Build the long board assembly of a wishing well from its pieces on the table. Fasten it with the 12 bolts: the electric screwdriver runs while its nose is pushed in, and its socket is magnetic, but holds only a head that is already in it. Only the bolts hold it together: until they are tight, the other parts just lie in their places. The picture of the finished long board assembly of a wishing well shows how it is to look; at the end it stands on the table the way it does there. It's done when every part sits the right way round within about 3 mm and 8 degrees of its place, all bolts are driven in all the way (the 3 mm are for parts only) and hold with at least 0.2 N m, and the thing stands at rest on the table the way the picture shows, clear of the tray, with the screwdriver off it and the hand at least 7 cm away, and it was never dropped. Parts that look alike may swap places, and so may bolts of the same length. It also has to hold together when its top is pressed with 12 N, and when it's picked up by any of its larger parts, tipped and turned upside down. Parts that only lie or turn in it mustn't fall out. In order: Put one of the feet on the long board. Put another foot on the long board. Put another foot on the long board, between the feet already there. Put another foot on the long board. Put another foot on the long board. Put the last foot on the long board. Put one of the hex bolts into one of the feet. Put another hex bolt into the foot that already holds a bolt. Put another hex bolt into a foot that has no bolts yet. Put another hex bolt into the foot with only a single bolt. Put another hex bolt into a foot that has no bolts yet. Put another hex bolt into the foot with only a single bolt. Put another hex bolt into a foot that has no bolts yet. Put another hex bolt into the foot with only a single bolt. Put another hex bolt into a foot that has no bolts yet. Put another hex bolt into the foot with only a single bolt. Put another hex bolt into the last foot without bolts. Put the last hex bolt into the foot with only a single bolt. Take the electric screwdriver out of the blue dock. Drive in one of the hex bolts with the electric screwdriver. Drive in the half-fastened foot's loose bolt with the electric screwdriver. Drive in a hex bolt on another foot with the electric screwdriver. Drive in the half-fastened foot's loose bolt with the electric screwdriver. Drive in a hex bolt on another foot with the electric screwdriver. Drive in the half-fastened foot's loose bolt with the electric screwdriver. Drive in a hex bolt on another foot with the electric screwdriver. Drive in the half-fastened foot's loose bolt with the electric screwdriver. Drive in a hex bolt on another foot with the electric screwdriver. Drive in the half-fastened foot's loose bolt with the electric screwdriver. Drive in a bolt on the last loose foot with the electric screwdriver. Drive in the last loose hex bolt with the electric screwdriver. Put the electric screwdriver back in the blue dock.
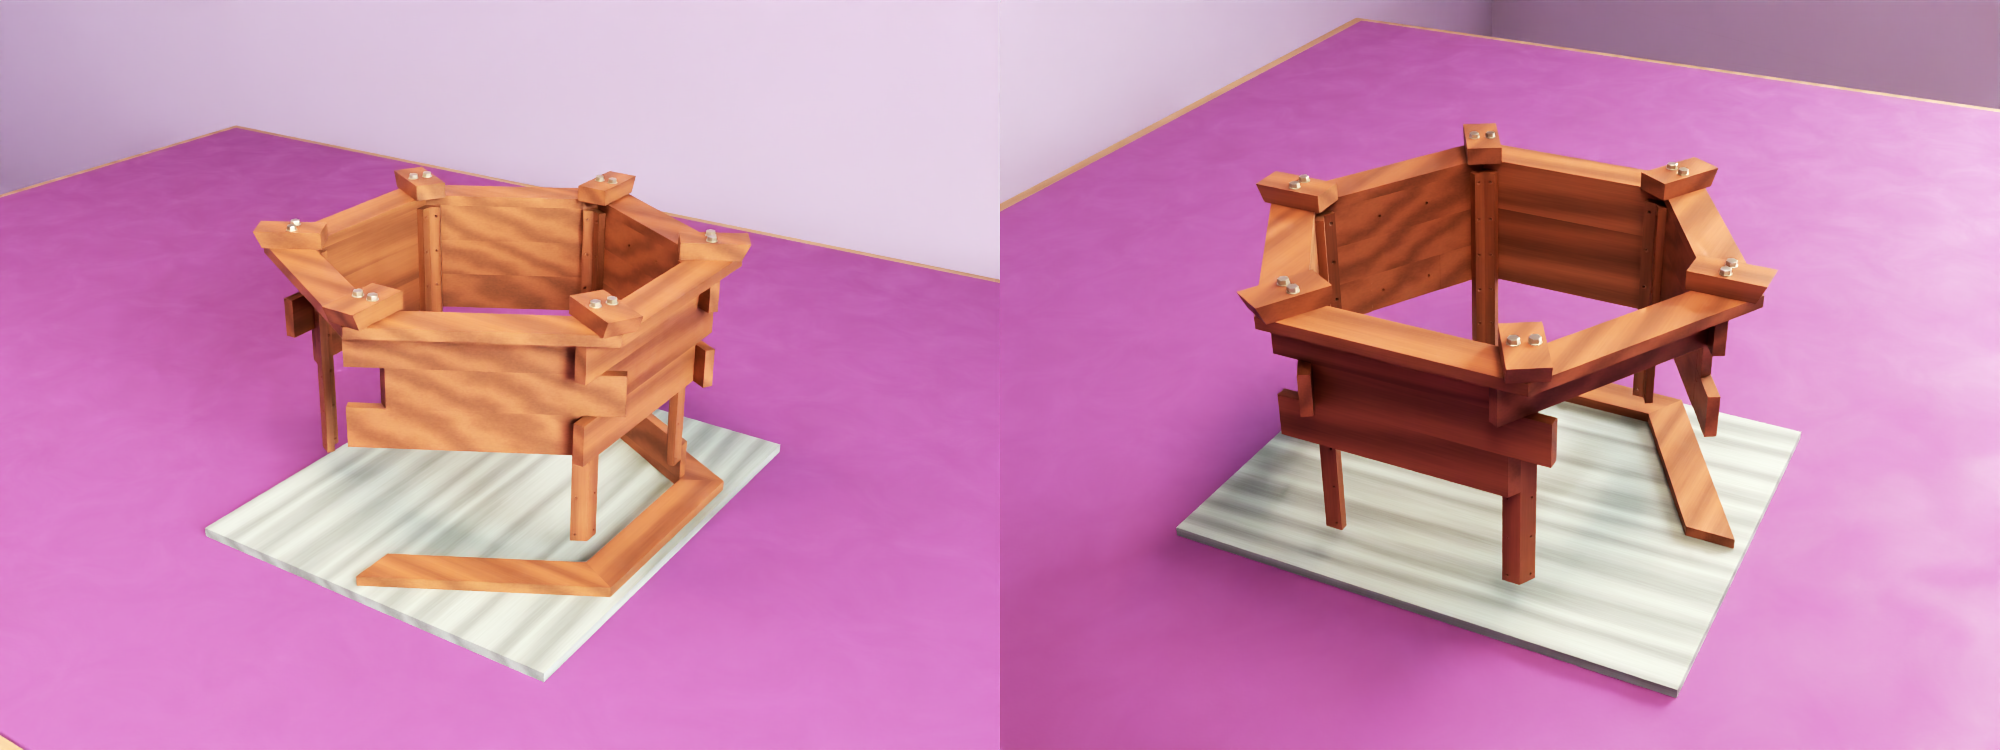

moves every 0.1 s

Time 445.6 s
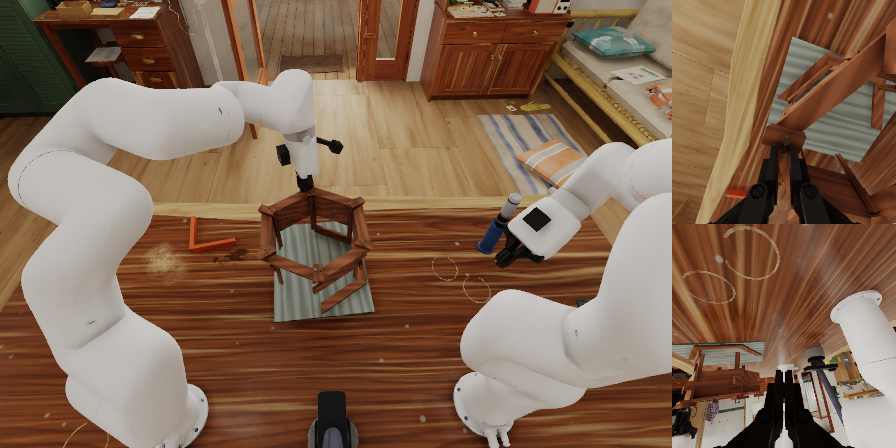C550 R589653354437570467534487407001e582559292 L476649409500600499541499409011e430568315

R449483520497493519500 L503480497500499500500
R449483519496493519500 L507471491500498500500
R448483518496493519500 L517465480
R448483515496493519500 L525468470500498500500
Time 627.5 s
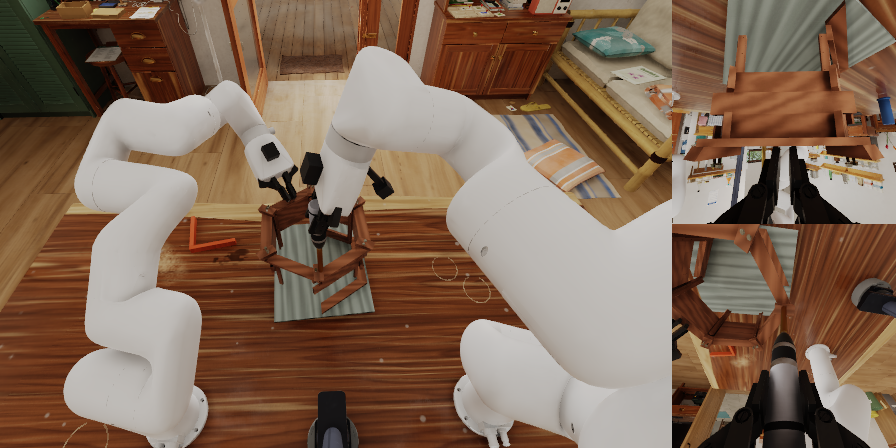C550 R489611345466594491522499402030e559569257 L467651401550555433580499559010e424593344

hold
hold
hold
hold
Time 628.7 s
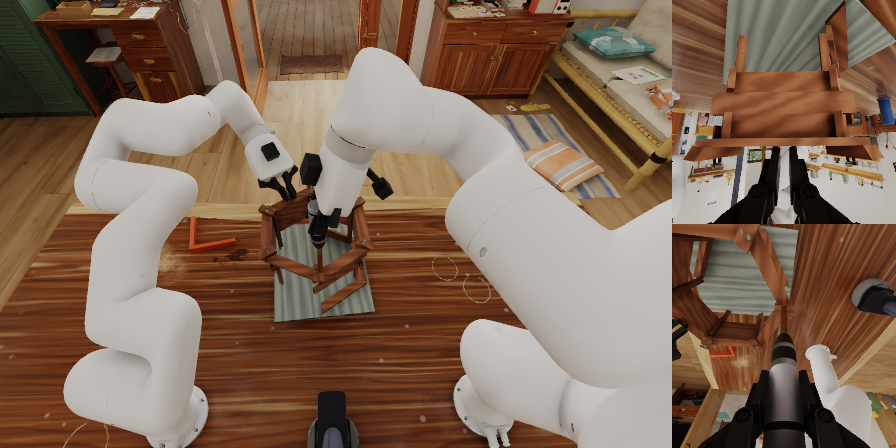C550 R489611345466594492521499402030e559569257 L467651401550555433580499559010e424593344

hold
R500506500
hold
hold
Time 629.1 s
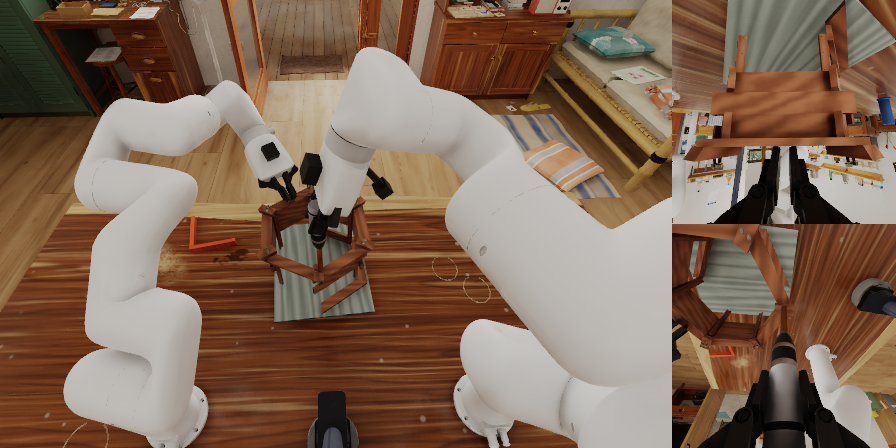C550 R489611345466594491522499402030e559569257 L467651401550555433580499559010e424593344

hold
hold
hold
hold
R500505499500499500500
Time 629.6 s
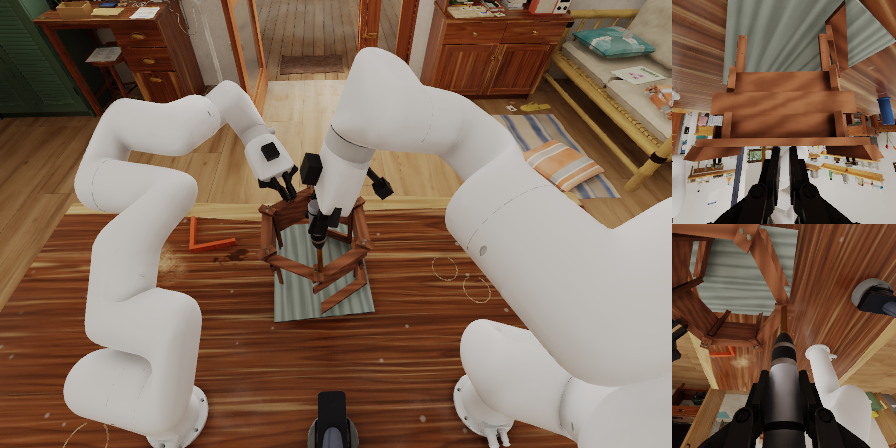C550 R489611345466594491522499402030e559569257 L467651401550555433580499559010e424593344

R500503499500497500500
R500501500500495500500
R500499500500495500500
R500496500500495500500
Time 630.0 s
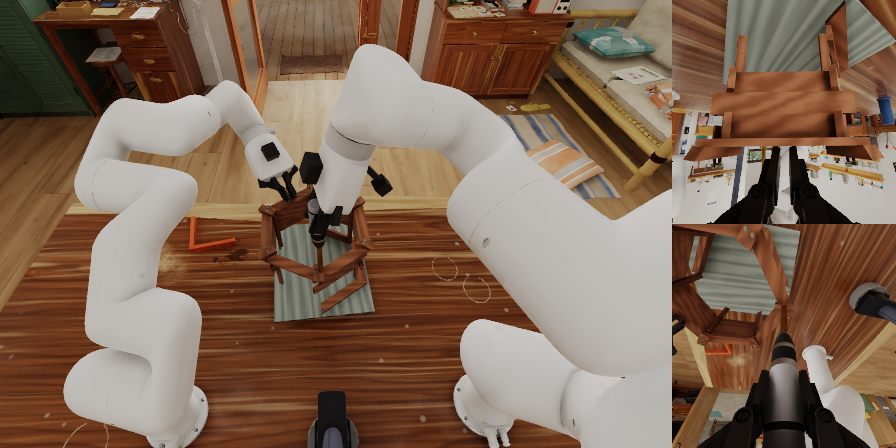C550 R489611345467594490527499404030e560568259 L467651401550555433580499559010e424593344

R500492500
R500487500
R500483500
R501486500
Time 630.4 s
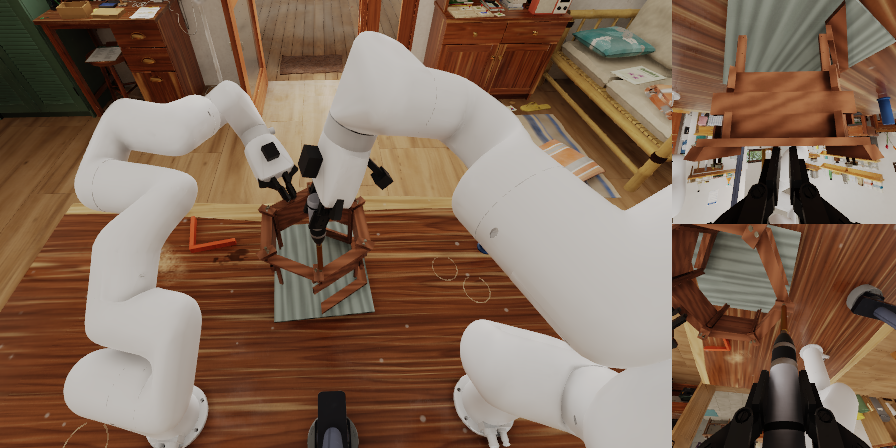C550 R489607345467594489529499404030e560567260 L467651401550555433580499559010e424593344

R500488501
R499491501
R497492500500503500500
R494493499500506500500
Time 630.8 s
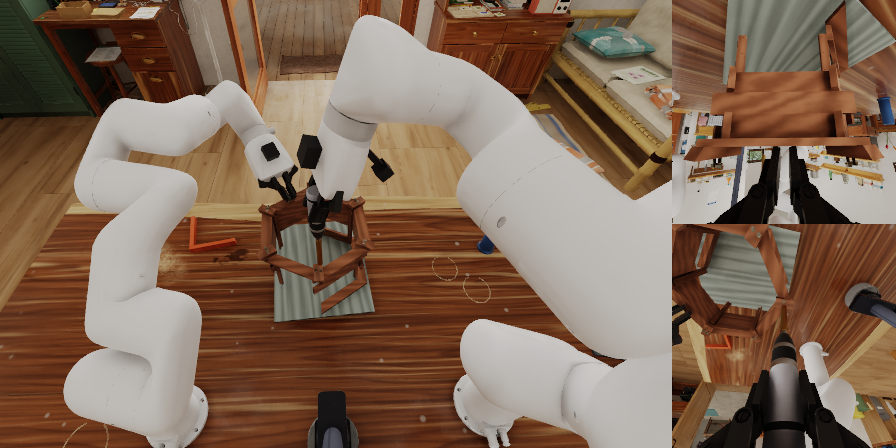C550 R489603345467594489528499404030e560567261 L467651401550555433580499559010e424593344

R493494498501506500500
R495497499501504500500
R498498500
hold
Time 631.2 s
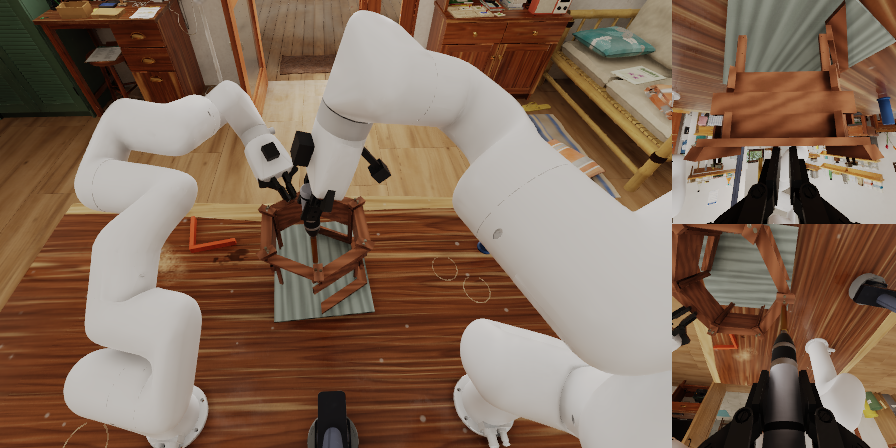C550 R487601345466594492522500402030e560568260 L467651401550555433580499559010e424593344

hold
hold
hold
hold
hold
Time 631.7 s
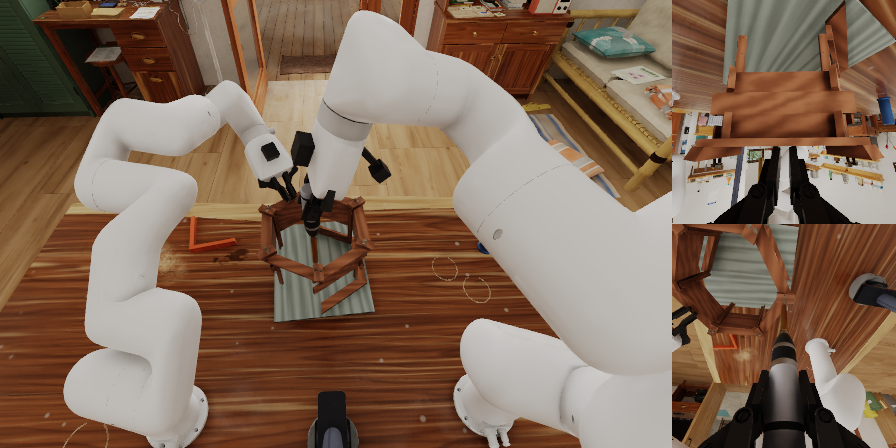C550 R487601345466594492522500402030e560568260 L467651401550555433580499559010e424593344

hold
hold
hold
hold
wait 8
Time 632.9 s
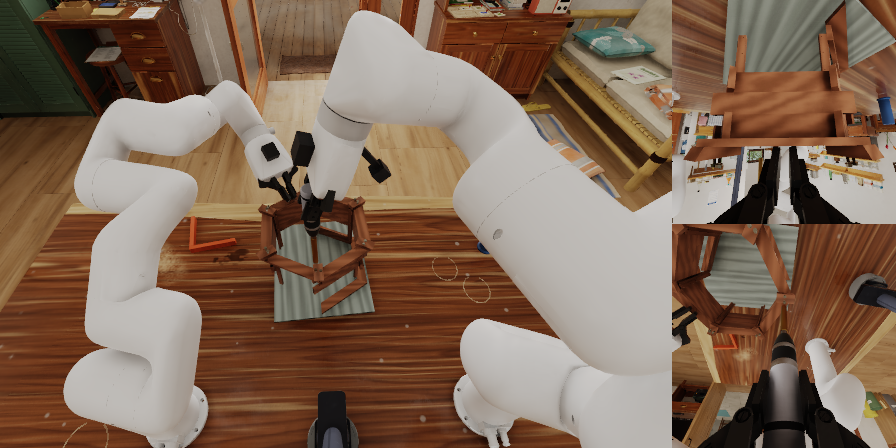C550 R487601345466594492522500402030e560568260 L467651401550555433580499559010e424593344

hold
hold
hold
hold
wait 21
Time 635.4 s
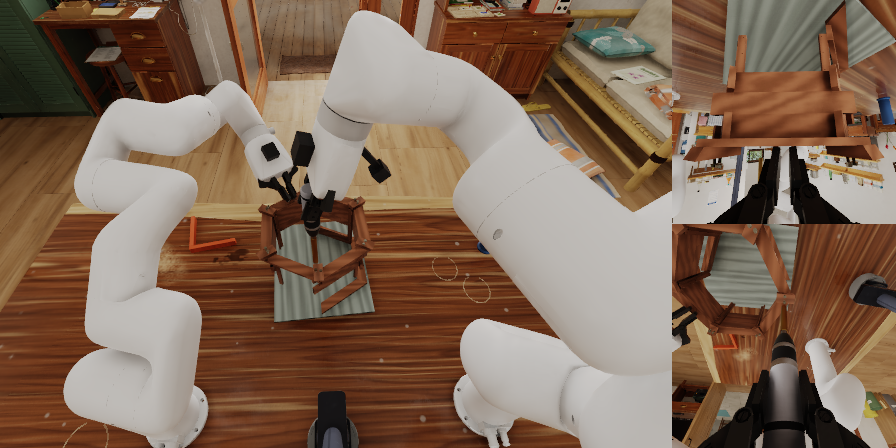C550 R487601345466594492522500402030e560568260 L467651401550555433580499559010e424593344

hold
hold
hold
hold
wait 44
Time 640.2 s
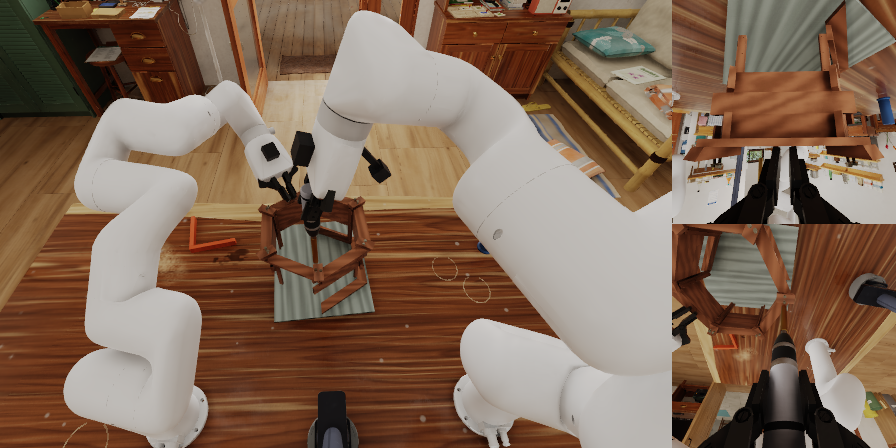C550 R487601345466594492522500402030e560568260 L467651401550555433580499559010e424593344

hold
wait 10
R500500500
R500502500
R499506500
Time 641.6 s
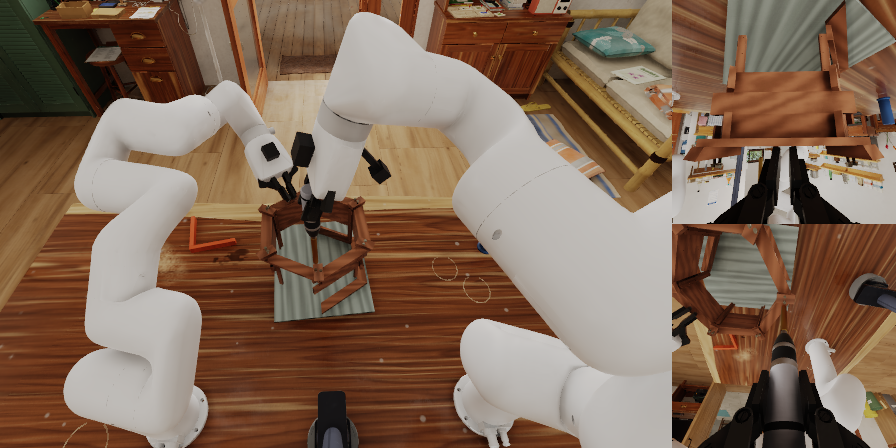C550 R487602345466594492522500402030e560568260 L467651401550555433580499559010e424593344

R499511499
R499513499
R499512499
R499508500
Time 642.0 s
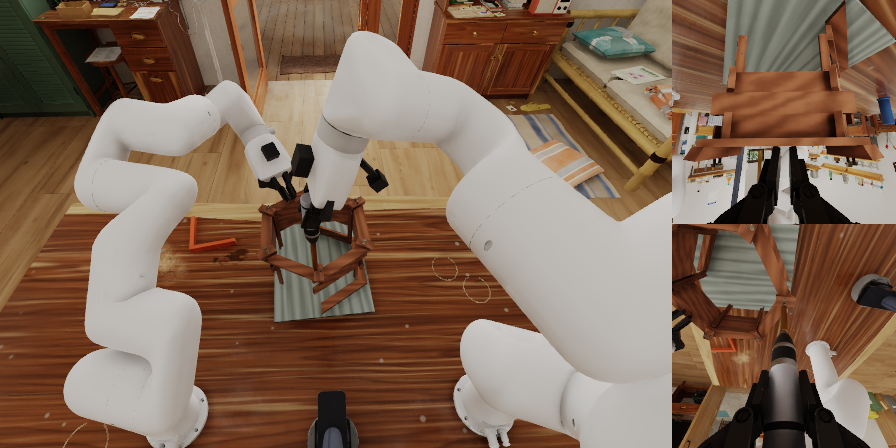C550 R486607345466594492522500402030e559568258 L467651401550555433580499559010e424593344

R500506500
R500504501
R500502500
R500502499
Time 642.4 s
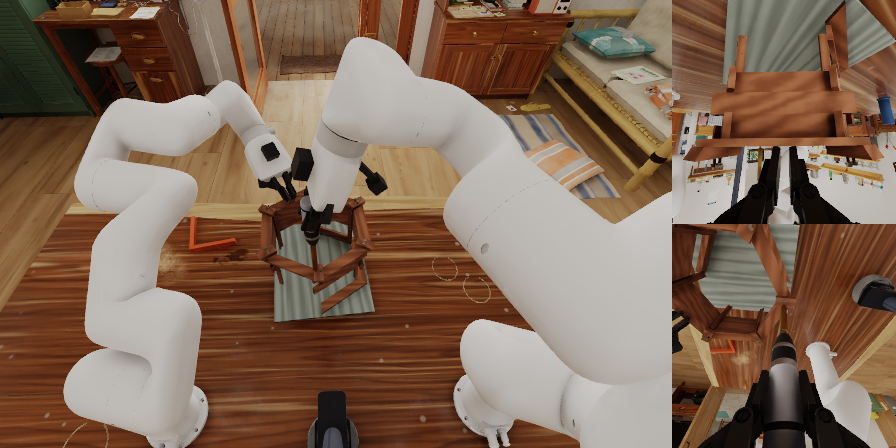C550 R486608345467594492522500402030e559568258 L467651401550555433580499559010e424593344

hold
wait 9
R500503500
R500504500
R500505500
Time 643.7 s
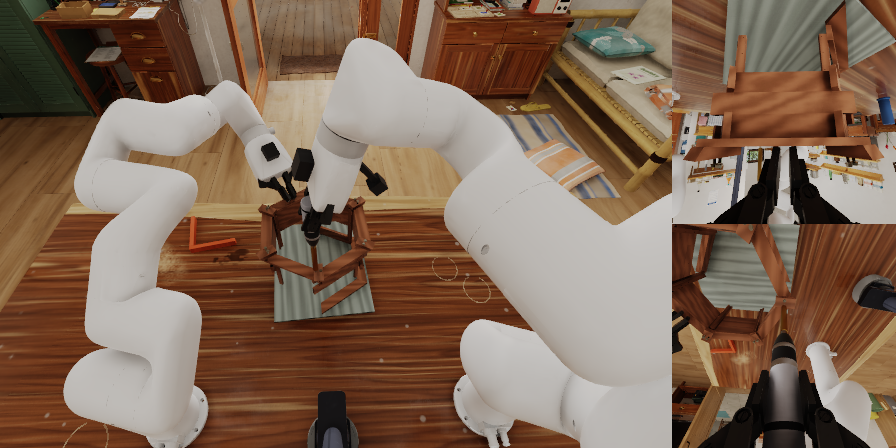C550 R486608345466594492522500402030e559569258 L467651401550555433580499559010e424593344

R500506500
R499507500
R499507499
R499507499
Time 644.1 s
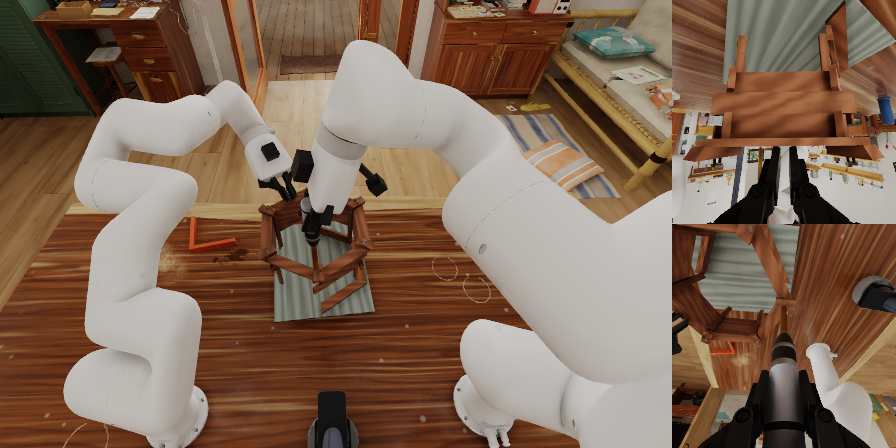C550 R486609345467594492522500402030e559568258 L467651401550555433580499559010e424593344

R500507499
R500506499
R500506499
hold
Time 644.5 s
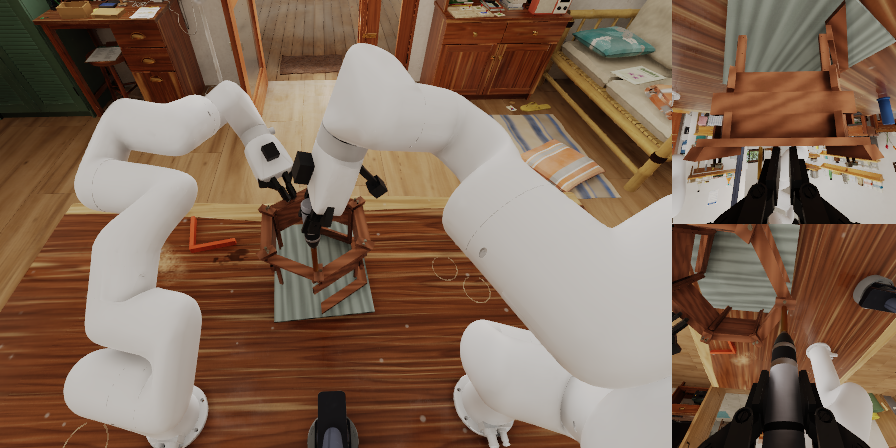C550 R486610345466594493522500402030e559569258 L467651401550555433580499559010e424593344

Re497503497
hold
hold
hold
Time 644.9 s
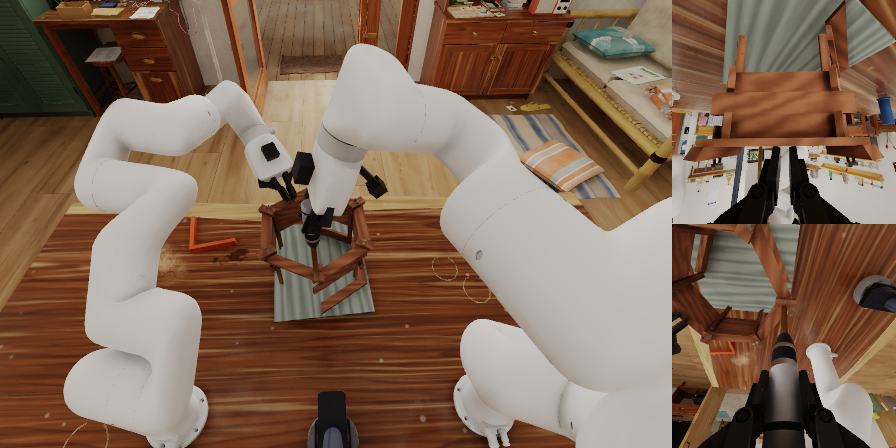C550 R486610345466594493522500402030e559569257 L467651401550555433580499559010e424593344

R500506500
hold
hold
R500505499
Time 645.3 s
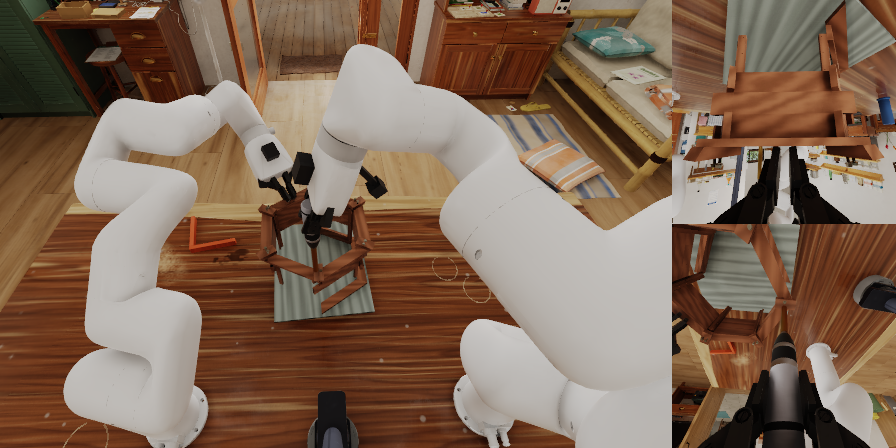C550 R486610345466594492522500402030e559569257 L467651401550555433580499559010e424593344

hold
hold
hold
hold
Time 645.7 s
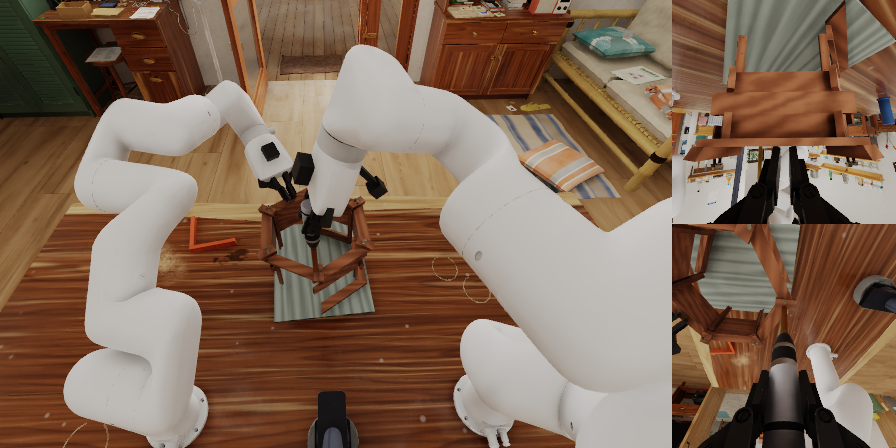C550 R486610345466594493522500402030e559569257 L467651401550555433580499559010e424593344

hold
hold
R500506499
hold
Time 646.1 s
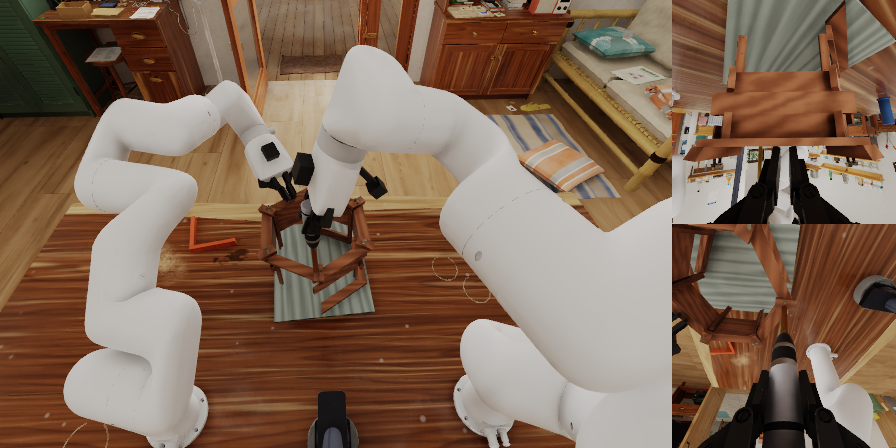C550 R486610345466594493522500402030e559569257 L467651401550555433580499559010e424593344

R500506499
R500506500
hold
hold
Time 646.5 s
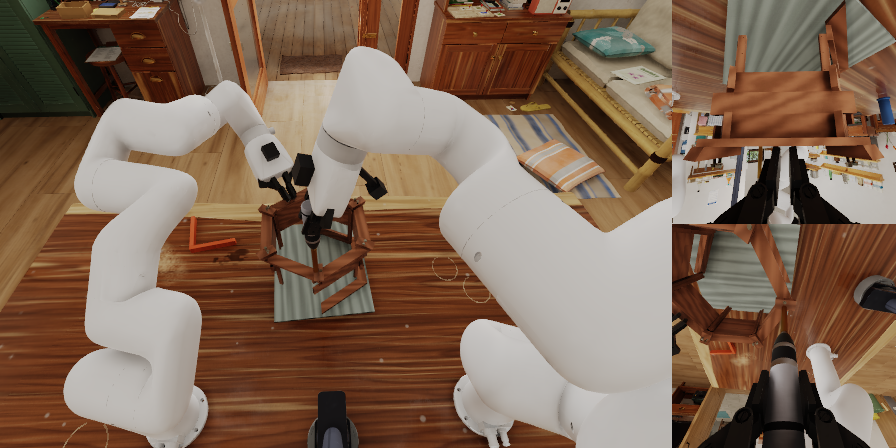C550 R486611345466594493522500402030e559569257 L467651401550555433580499559010e424593344

R500506499
hold
hold
hold
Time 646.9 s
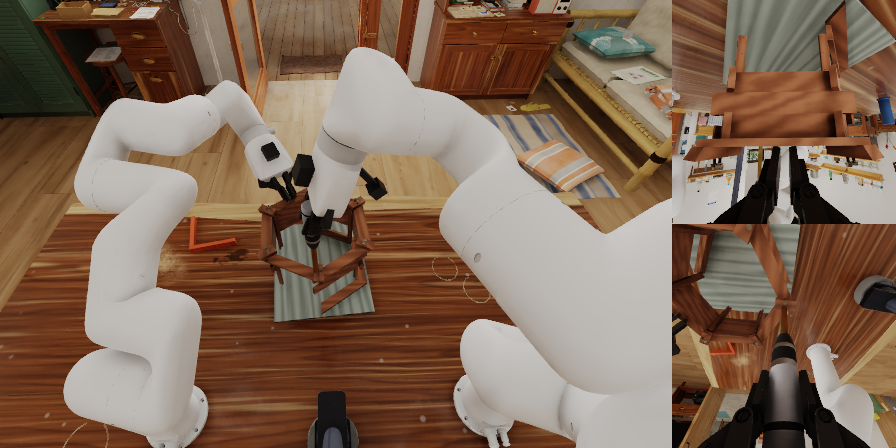C550 R486611345466594493522500402030e559569257 L467651401550555433580499559010e424593344

R500506500
hold
hold
R500506499
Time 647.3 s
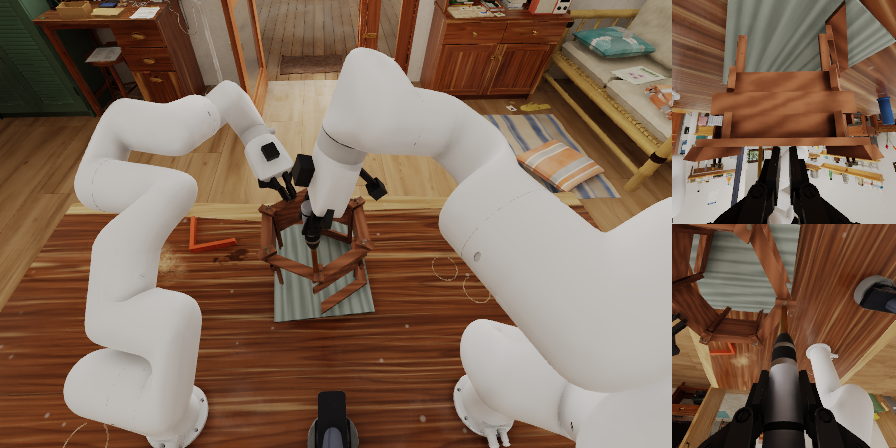C550 R486611345466594493522500402030e559569257 L467651401551555433580499559010e424593344

hold
hold
hold
R501506499
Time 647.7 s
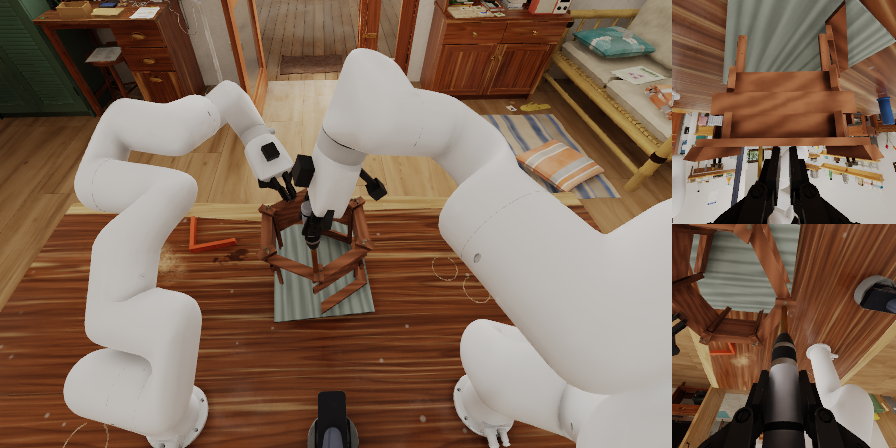C550 R486611345466594493522500402030e559569257 L467651401551555433580499559010e424593344

hold
hold
hold
hold
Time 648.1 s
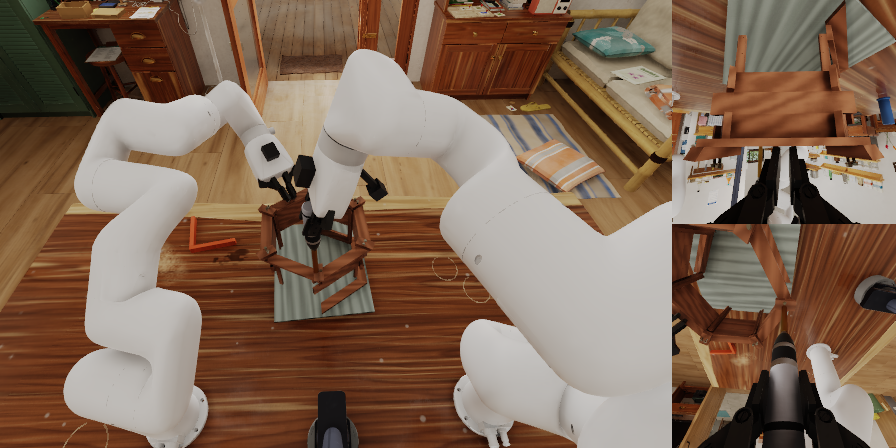C550 R487611345466594493522501402030e559570256 L467651401551555433580499559010e424593344

hold
R500505500499501500500
hold
hold
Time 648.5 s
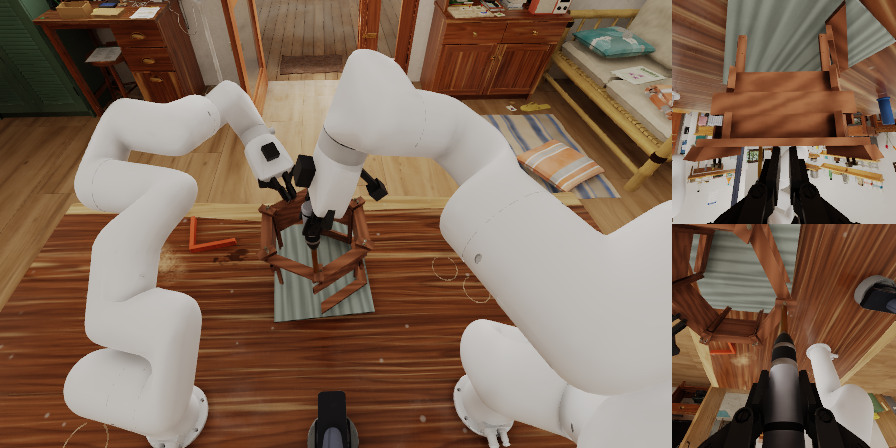C550 R487611345466594493522500402030e559569257 L467651401550555433580499559010e424593344

hold
hold
hold
hold
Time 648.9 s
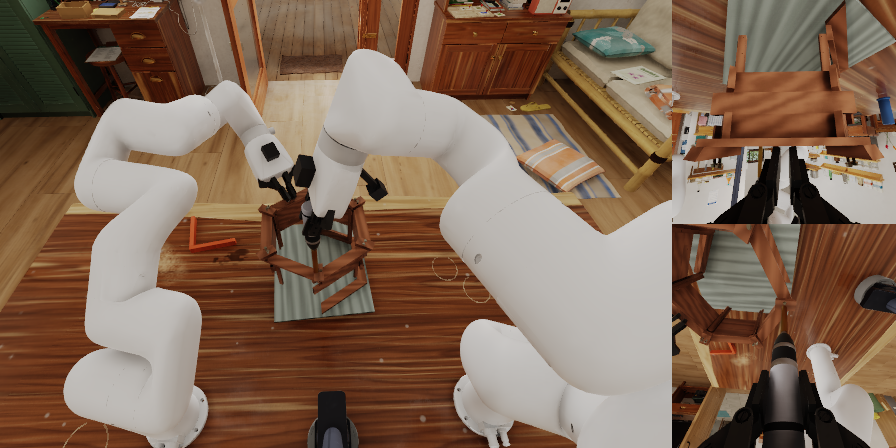C550 R487611345466594493522500402030e559569257 L467651401551555433580499559010e424593344

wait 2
R499504499499499500500
R499502499499497500500
R499500499499495500500
R500498499500494500500
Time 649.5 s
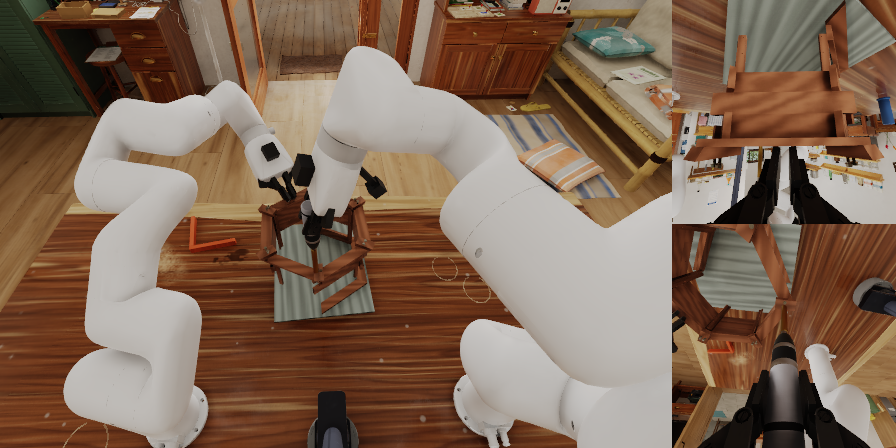C550 R486611345467594491525500403030e559569258 L467651401551555433580499559010e424593344

R500495499500495500500
R501490499
R501485500
R500484500499500500500
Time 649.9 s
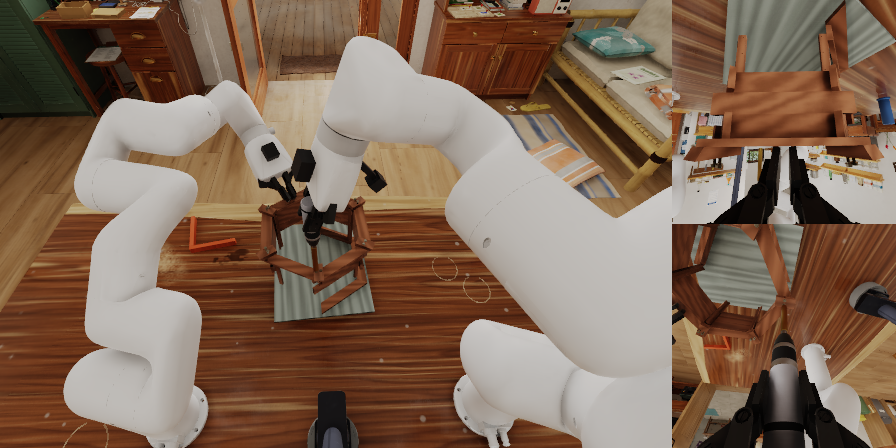C550 R487607344467594490529500404030e560568259 L467651401550555433580499559010e424593344

R500487501
R500487501
R497487502
R491483506500501501500
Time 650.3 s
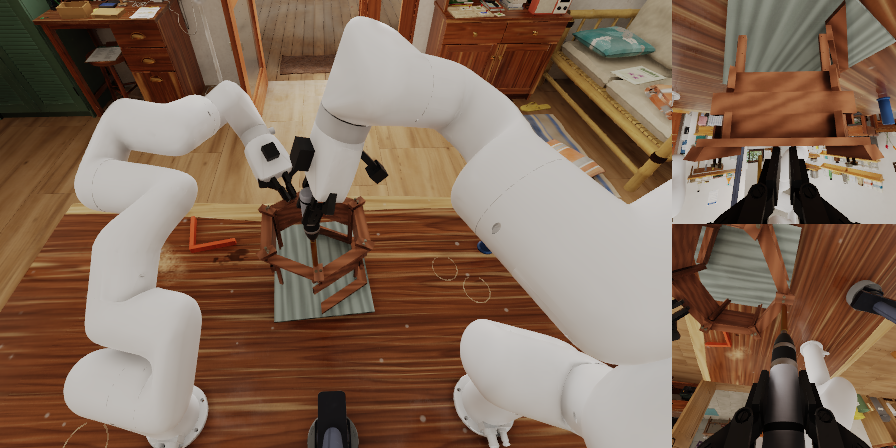C550 R486602345467594490529500404030e560567261 L467651401550555433580499559010e424593344

R482481510500502500500
R474483513500502500500
R468489514500502500500
R467494516500503500500e497493534
